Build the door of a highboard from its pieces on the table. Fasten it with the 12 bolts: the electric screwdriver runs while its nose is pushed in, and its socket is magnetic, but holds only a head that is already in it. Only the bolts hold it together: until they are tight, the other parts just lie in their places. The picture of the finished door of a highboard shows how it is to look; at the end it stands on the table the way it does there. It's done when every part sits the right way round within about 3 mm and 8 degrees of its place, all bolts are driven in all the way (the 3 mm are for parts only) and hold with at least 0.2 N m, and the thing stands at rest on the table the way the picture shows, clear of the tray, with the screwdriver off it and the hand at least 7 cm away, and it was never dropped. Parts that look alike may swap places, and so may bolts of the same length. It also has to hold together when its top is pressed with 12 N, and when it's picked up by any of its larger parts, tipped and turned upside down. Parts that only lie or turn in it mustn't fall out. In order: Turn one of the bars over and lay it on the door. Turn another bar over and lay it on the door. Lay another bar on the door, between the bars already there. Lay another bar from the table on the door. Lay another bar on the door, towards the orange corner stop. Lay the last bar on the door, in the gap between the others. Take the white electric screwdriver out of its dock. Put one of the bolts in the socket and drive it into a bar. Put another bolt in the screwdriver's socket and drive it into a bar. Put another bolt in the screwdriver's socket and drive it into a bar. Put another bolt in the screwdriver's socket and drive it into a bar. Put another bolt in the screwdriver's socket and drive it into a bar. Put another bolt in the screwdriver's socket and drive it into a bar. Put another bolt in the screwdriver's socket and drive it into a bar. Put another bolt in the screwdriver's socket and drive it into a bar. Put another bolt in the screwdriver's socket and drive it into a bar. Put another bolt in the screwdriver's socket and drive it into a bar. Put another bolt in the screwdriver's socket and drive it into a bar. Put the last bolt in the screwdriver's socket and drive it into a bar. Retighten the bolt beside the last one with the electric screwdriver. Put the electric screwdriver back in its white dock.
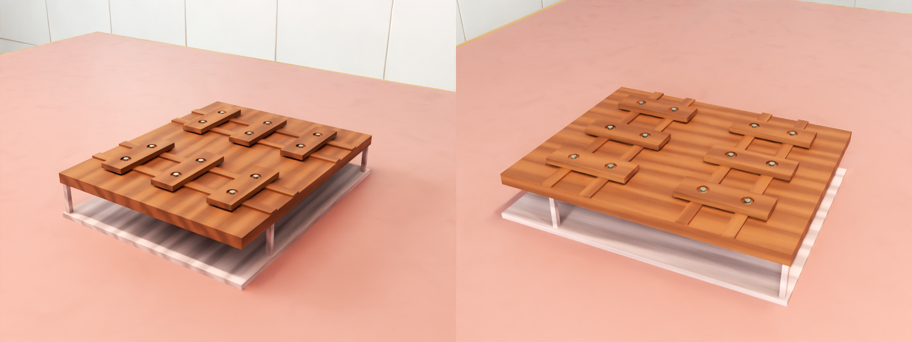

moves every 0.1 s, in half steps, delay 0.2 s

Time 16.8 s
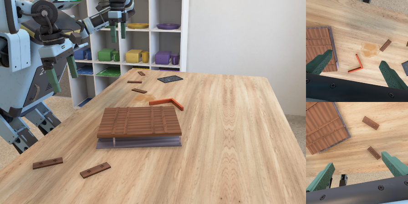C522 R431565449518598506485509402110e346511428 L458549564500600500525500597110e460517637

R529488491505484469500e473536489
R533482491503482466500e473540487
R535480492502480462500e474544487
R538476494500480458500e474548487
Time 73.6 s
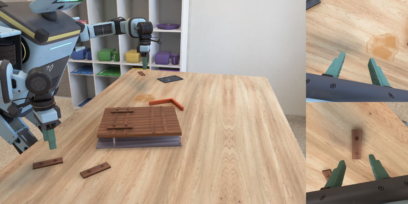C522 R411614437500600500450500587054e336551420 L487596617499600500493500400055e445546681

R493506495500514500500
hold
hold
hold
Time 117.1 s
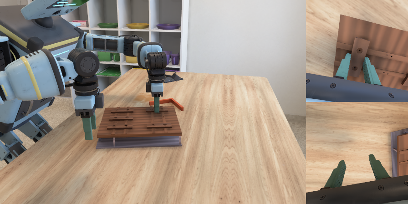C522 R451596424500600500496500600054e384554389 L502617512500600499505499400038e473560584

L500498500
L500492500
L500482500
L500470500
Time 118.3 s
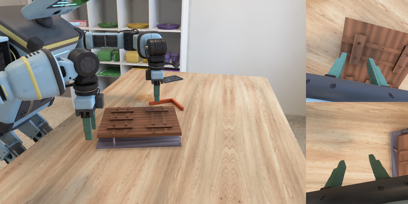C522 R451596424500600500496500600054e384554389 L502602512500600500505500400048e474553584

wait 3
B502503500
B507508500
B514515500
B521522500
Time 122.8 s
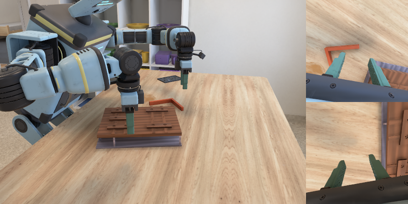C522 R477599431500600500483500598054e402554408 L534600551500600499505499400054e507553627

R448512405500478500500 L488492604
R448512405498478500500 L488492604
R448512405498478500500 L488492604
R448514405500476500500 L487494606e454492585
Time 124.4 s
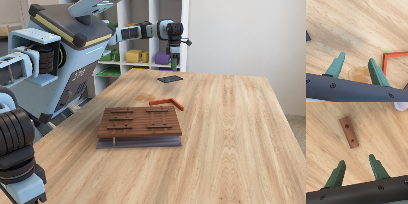C522 R431611348500600500423500564054e385555408 L527597606500600500505500400054e485552670

R492516481498494500500
R499506494
hold
hold
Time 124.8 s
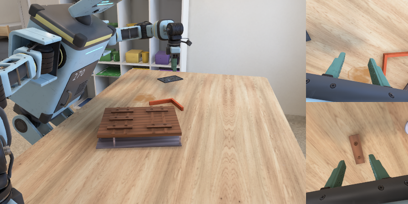C522 R428616340500600500419500559054e390557408 L527597606500600500505500400054e485552670

hold
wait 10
R500502498500500500492
R498512498
R498522500
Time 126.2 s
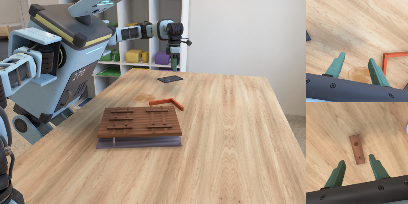C522 R428616340500600500419500559049e390557408 L527597606500600500505500400054e485552670

R496532500
R496538498
R496538500500502500500
R498534500
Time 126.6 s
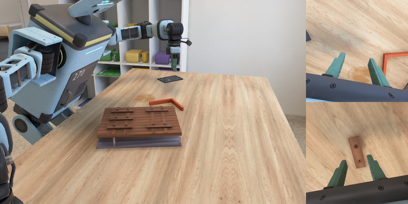C522 R427622340500600500419500559046e391559408 L527597606500600500505500400054e485552670

R500530500
R500526500
R500520500
R500514500
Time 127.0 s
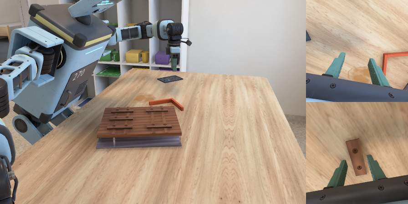C522 R427629340500600500420500559046e392561408 L527597606500600500505500400054e485552670

hold
hold
R500500500500500500460
R500500500500500500460
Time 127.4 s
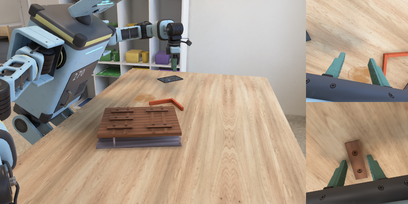C522 R427631340500600500420500559046e393562408 L527597606500600500505500400054e485552670

R500500500500500500460
hold
hold
hold
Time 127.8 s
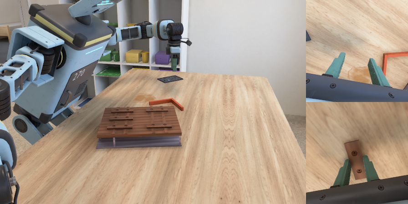C522 R427631340500600500420500559029e393562408 L527597606500600500505500400054e485552670

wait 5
R500494500
R500482500
R500468502
R503454506500502500500
R508442517500506500500
R518432534500512500500
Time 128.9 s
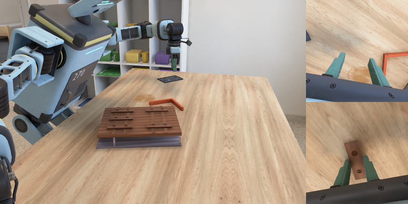C522 R427626340500600500420500560029e390559408 L527597606500600500505500400054e485552670

R528434553502516500500
R537448571502516500500
R543466584500516500500
R544484594502516500500
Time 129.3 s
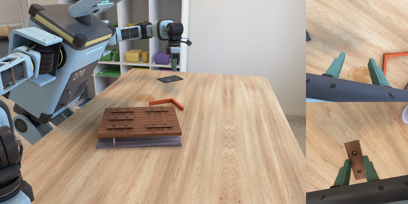C522 R431612350500600500426500567029e380554409 L527597606500600500505500400054e485552670

R544496598502516500500
R546498596502514500500
R548500594502514500500
R550502595502516500500
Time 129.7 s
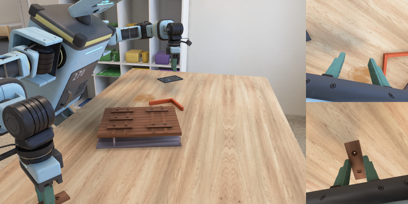C522 R441608370500600499434501575029e374552410 L527597606500600500505500400054e485552670

R550502595502516500500
R550498593502514500500
R550498593502514500500
R550500595502514500500
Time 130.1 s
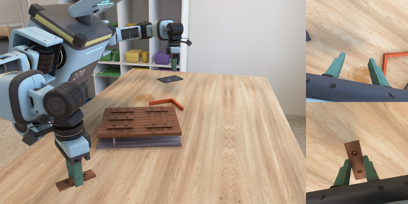C522 R451608391500600499443500582029e377553409 L527597606500600500505500400054e486552670

R550500595502514500500
R548500596500516500500e550510495
R548500594500516500500
R548498594500514500500
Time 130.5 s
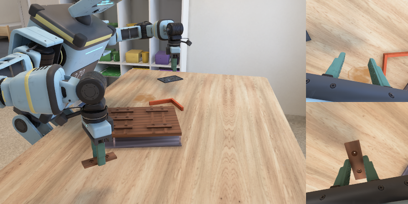C522 R462608412500600500453500588029e387556408 L527597606500600500505500400054e485552670

R546500594502514500500e568512501
R548496592502516500500
R548496592500516500500
R548498594500514500500
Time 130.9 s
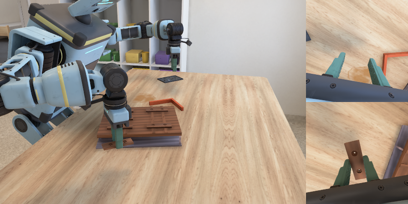C522 R472608433500600500463500593029e402559408 L527597606499600501505501400054e486552670

R546500592500514500500
R546500592500514500500
R548498594502514500500
R550498593502514498500e586504539
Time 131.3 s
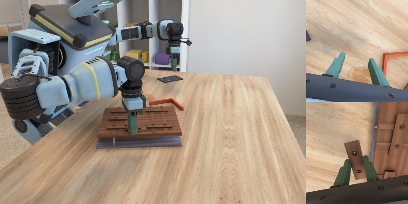C522 R483607454499600500474500597029e421562413 L527597606500600500505500400054e486552670

R550500593500516498500
R548502594500516500500
R545504590500514500500
R542510580500512500500
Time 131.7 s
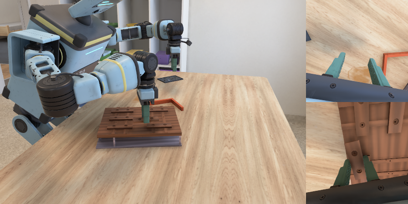C522 R493607474500600500486500599029e441564424 L527597606500600500505500400054e486552670

R535514565500510500500
R523514544500508498500
R511510525502504498500
R503504510
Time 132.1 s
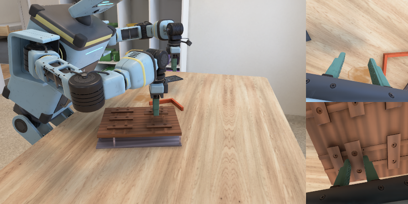C522 R502610491499600499494500600029e452566434 L527597606500600500505500400054e486552670

hold
hold
hold
hold
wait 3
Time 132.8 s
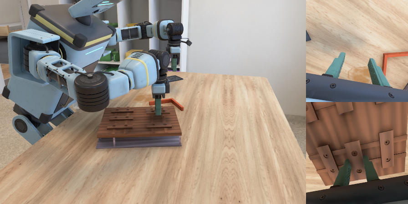C522 R503610493500600500495500600029e453566435 L527597606500600500505500400054e486552670

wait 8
R500510502
R500522502500502500500
R498526502
R498522502
R500514502
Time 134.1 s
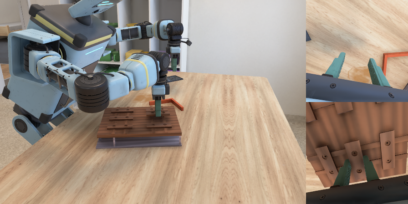C522 R503613493500600500496500600029e452568435 L527597606500600500505500400054e486552670

R500508500
R500506500
R500508500
hold
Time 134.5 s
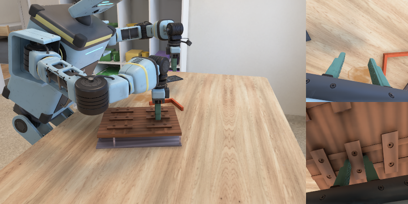C522 R502616493500600500496500600029e452569435 L527597606500600500505500400054e486552670

hold
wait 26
R500506502502500500519
hold
hold
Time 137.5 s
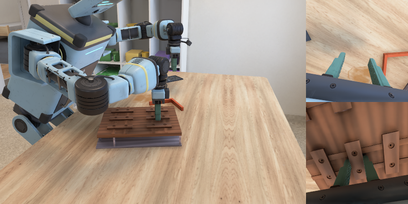C522 R502616493500600500496500600030e452569435 L527597606500600500505500400054e486552670

hold
R502496498
R502484498
R497472492500496500514
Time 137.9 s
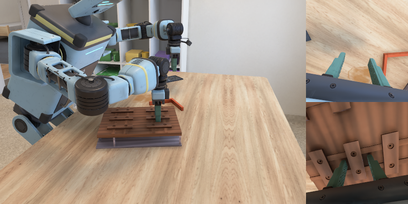C522 R502617493500600501496499600048e452569435 L527597606500600500505500400054e485552670

R490468477498490500500
R482468458500482500500
R473468434500472500500e453474453
R465470415500466500500
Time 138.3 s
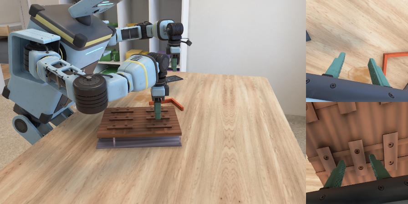C522 R501611490500600500491500600062e449566431 L527597606500600500505500400054e485552670

R463470409500462500500
R460470408500460500500
R462470407500462500500
R462470407500462500500
